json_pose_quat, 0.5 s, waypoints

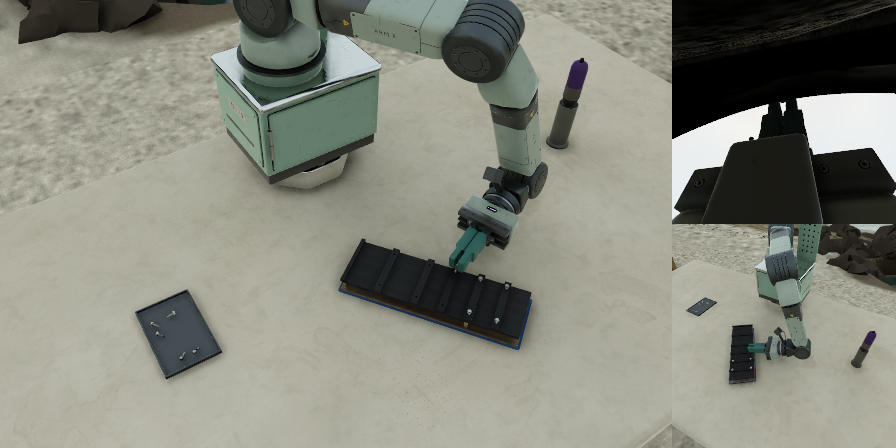R 439 59 57, 34 -93 -17, 94 34 0, 6. Camera 944 -500 898, -59 36 -72, 53 85 -1
{"arm": {"position": [0.439, 0.059, 0.057], "rotation": [0.528, 0.438, 0.627, -0.370], "gripper": 0.006}}

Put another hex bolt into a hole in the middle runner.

{"arm": {"position": [0.439, 0.059, 0.053], "gripper": 0.000}}
